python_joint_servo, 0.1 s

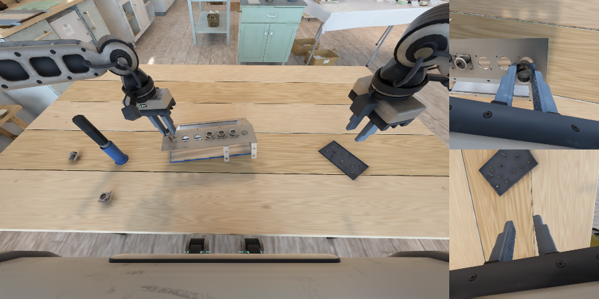R joints 90 71 -85 121 -97 102 -49, 370 -334 213, 3 -21 -98, -99 -13 0, 28. L joints 94 49 -101 105 -83 75 -134, 429 175 157, -3 -17 -99, 14 98 -17, 24. Torso joints 400. Base. Head 0 55. Camera 112 0 502, 57 0 -82, 0 -100 0
right.servo_j([1.573, 1.245, -1.488, 2.117, -1.688, 1.785, -0.851])
right.gripper.move(0.028)
left.servo_j([1.634, 0.858, -1.757, 1.837, -1.446, 1.306, -2.330])
left.gripper.move(0.024)
torso.move(0.400)
base.move(0.000, 0.000, 0.000)
head.move(0.000, 0.961)

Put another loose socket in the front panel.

left.servo_j([1.622, 0.856, -1.762, 1.835, -1.456, 1.295, -2.331])
left.gripper.move(0.000)
